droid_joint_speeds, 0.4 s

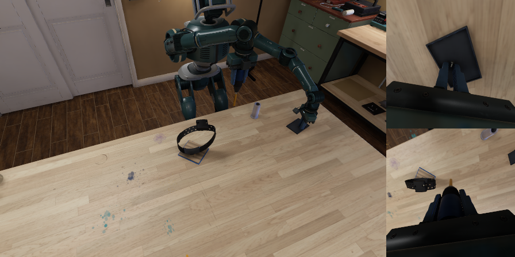R joints 119 9 -93 46 -70 111 -135, 547 -96 1150, -1 0 -100, 10 100 0, 38. L joints 82 30 -100 39 -84 76 -104, 615 344 775, 0 0 -100, -93 38 0, 12. Torso joints 323. Base. Camera 1222 -570 1691, -64 26 -72, 37 93 0

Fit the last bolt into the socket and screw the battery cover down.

[0.00, 0.00, 0.00, 0.00, 0.00, 0.00, 0.00, 0.75, 0.00, -0.01, 0.00, -0.01, 0.00, 0.00, 0.00, 0.92, 0.000, 0.000, 0.000, 0.000]
